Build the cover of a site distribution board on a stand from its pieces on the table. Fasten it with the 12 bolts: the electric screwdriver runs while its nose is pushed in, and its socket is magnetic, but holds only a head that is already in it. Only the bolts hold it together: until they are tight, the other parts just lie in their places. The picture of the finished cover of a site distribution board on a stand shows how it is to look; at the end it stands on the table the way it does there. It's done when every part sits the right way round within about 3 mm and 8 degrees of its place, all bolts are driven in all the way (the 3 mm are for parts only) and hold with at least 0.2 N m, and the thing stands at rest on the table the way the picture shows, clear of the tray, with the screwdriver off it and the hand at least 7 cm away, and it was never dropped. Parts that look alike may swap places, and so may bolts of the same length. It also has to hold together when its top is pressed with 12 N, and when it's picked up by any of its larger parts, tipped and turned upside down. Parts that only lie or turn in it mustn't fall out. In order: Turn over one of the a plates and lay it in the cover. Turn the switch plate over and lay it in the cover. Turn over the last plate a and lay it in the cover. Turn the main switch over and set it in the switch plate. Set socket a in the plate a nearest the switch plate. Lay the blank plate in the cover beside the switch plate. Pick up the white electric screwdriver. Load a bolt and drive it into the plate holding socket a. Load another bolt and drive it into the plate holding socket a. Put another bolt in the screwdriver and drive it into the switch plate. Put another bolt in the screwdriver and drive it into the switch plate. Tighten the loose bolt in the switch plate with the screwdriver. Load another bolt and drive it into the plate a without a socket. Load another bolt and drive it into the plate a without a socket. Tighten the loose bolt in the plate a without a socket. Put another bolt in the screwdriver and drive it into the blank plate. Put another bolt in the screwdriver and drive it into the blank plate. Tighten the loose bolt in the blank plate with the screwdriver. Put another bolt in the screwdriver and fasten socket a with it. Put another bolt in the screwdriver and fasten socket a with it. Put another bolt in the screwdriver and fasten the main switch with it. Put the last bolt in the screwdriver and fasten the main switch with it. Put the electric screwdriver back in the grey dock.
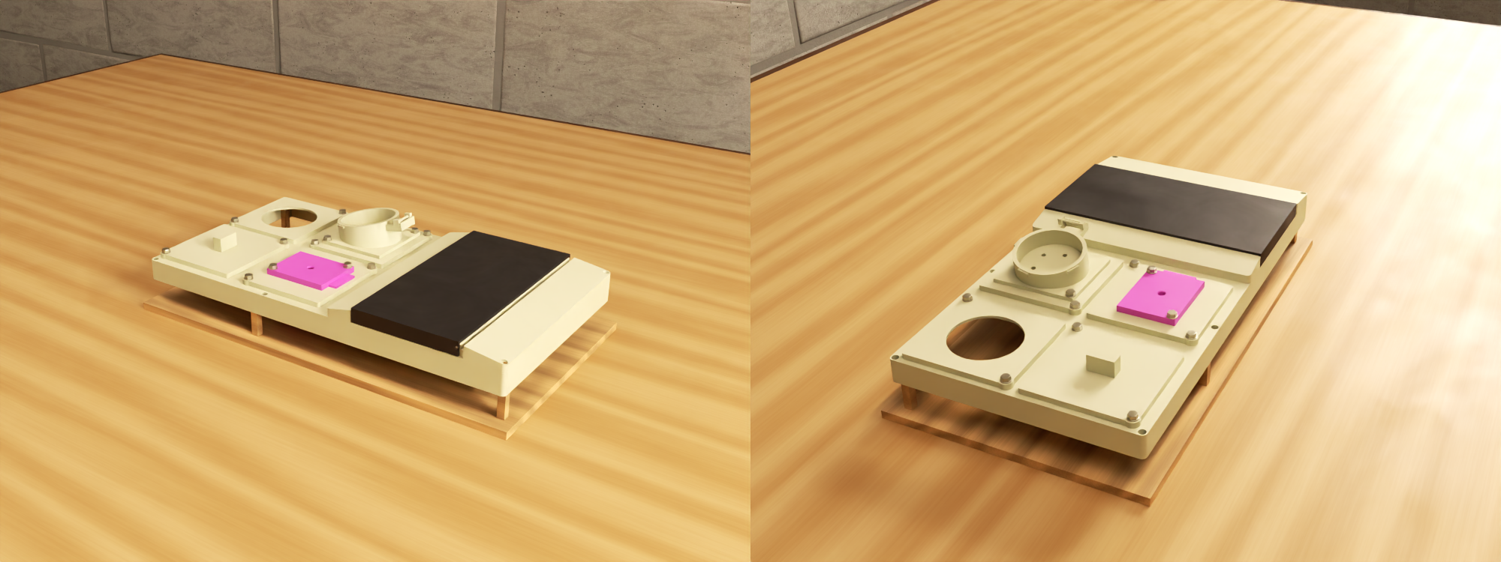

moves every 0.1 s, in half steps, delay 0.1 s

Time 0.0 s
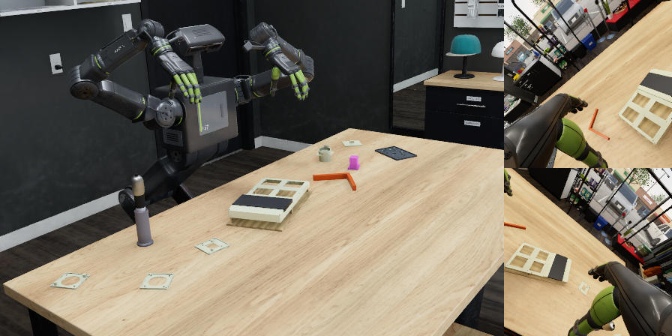C519 R443590683500600500577500436096t515488623i521606624m504606625r487607622l472604602e360579713 L522603734500600500423500564096t515512623i521394624m504394625r487393622l472396602e540594804

R501498502 L501498502
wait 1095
R500494504 L499494503
R500482504e500486500 L499484503
R499466503e499470498 L499468503e500468500
R501452502e499456498 L500454504e500454500
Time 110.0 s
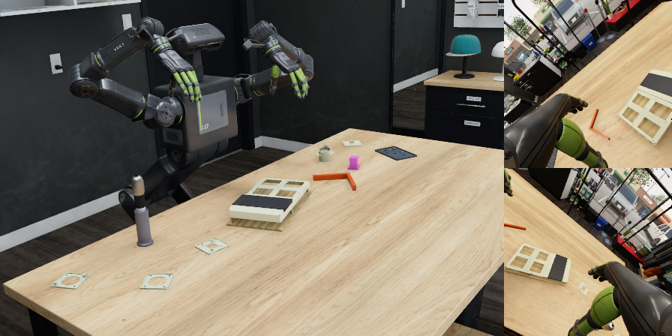C519 R443586683500600500577500436096t515488623i521606624m504606625r487607622l472604602e360575713 L522599734500600500423500564096t515512623i521394624m504394625r487393622l472396602e540590804

R501444502e499446498 L502446503e500446500
R499440503e497442499 L501440502e502440499
R499440503e496440498 L501438502e501440497
R500444504e494442494 L499444503e504444495
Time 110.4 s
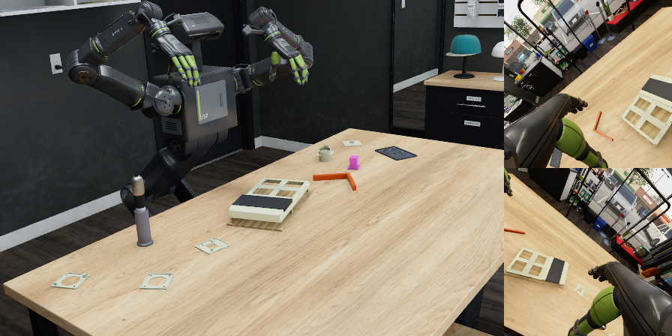C519 R443573683500600500577500436096t515488623i521606624m504606625r487607622l472604602e361563714 L522587734500600500423500564096t515512623i521394624m504394625r487393622l472396602e540578804

R500454504e493450493 L499454503e507452496
R501468502e492464491 L499468503e507466496
R501482502
hold
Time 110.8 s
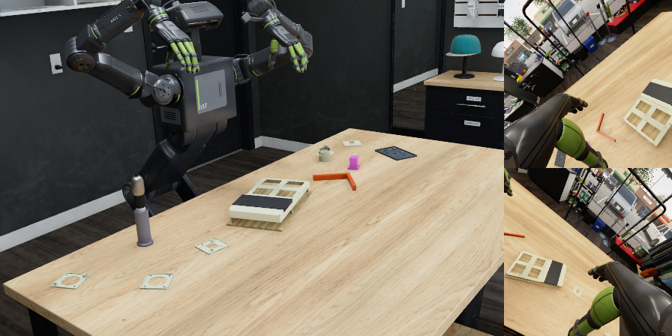C519 R443566683500600500577500436096t515488623i521606624m504606625r487607622l472604602e360556713 L522580734500600500423500564096t515512623i521394624m504394625r487393622l472396602e540571804

hold
L500494504
hold
hold
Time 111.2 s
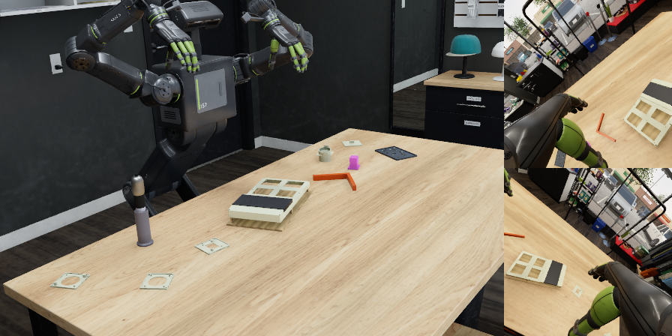C519 R443567683500600500577500436096t515488623i521606624m504606625r487607622l472604602e360556713 L522580734500600501423500564096t515512623i521394624m504394625r487393622l472396602e540571804

R499498503
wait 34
Ri501500500m501500500r500484501l500495502
Ri502500500r500456492l502471507
Ri502500500m502500500r502438465l506442491
Rr503453448l507442463
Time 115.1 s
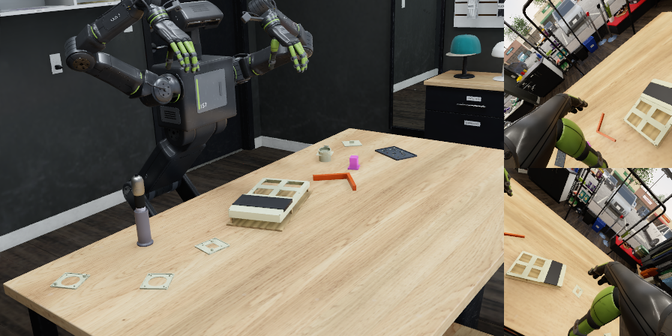C519 R443567683500600500577500436096t515488623i523605624m505606625r487574619l473585608e360556713 L522580734500600500423500564096t515512623i521394624m504394625r487393622l472396602e540571804

Rr502479458l505468455
Rl501493468
Rl500500490
Rr500500498l501500498
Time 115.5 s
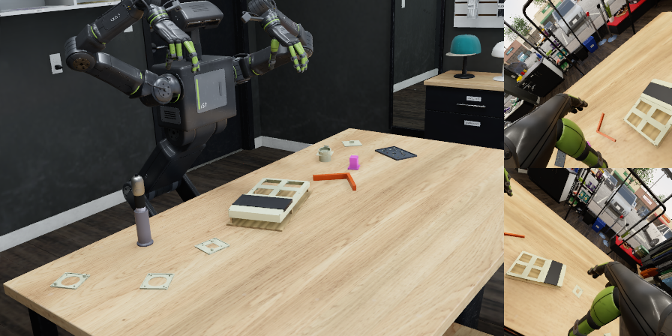C519 R443567683500600500577500436096t515488623i523606624m506606625r490539570l478539563e360556713 L522580734500600500423500564096t515512623i521394624m504394625r487393622l472396602e540571804

Rr500500498l501500498
Lr500504501
Rr500500498 Li501500500m501500500r500524499l501512505
Rr500501499l500500499 Li502500500m502500500r501558481l505543504
Rr500501499 Li502500500r502559455l507562480
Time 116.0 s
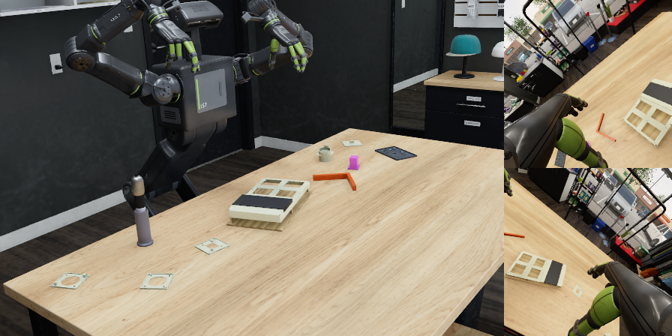C519 R443567683500600500577500436096t515488623i523606624m506606625r490539567l479538560e360556713 L522580734500600500423500564096t515512623i522395624m505394625r487423619l474413608e540571804

Rl500501499 Lr503537451l505549456
Ll503521458
hold
Ll500499492
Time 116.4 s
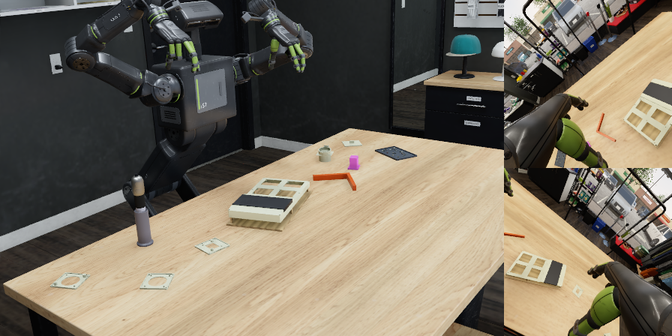C519 R443567683500600500577500436096t515488623i523606624m506606625r490540566l479539560e360556713 L522580734500600500423500564096t515512623i523394624m506394625r490460571l479462564e540571804

Lr500499495l500499496
hold
hold
Lr500500499
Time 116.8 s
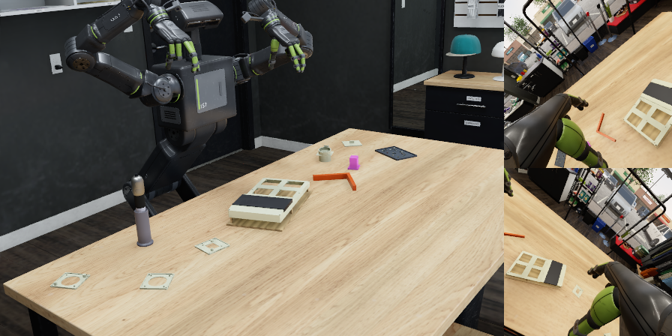C519 R443567683500600500577500436096t515488623i523606624m506606625r490540566l479539560e360556713 L522580734500600500423500564096t515512623i523394624m506394625r490460566l479461560e540571804

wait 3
R496502500500502500500
R490508495500506500500t500502501i500497501m500498500
R479518480500514500500t500505501i500492501m500495500
R467530466500520500500t500504501
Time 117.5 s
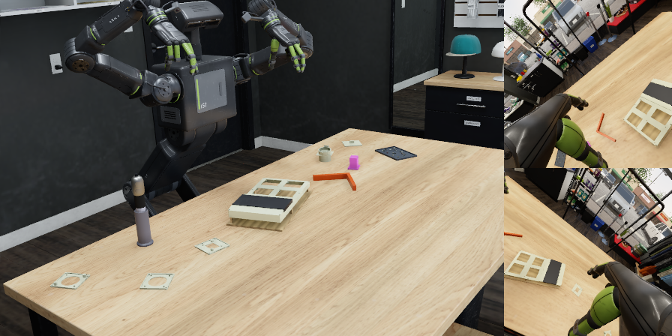C519 R440569680500600500573500432096t515490624i523602625m506604625r490540566l479539560e359558713 L522580734500600500423500564096t515512623i523394624m506394625r490460566l479461560e540571804

R454540456498526501500t500507501i501495500m500495500
R444548447498530501500m500495500
R440554445498532501500t500505501i500498500m500498500r500500499
R445558445498530501500t500511501i499494501m500495500r500500497l500500498
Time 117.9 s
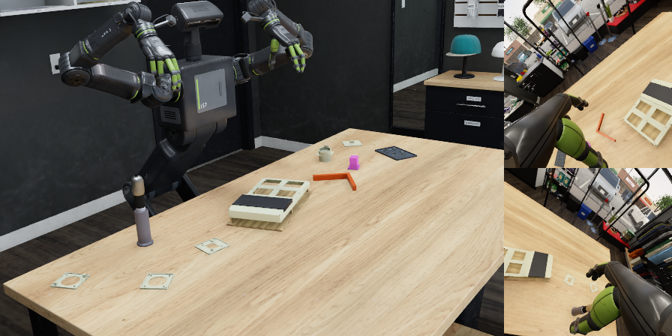C519 R429580669500600500557500418085t515497625i524596625m506598625r490540566l479539560e354571709 L522580734500600500423500564096t515512623i523394624m506394625r490460566l479461560e540571804

R452558449498528501500t500517501i499491501m500492500
R460554454498526501500t500498499i500502500m500499500r500500499l501500500e493564485
R461554456498526501500r500500502l500500501e479524515
R457558456498526501500
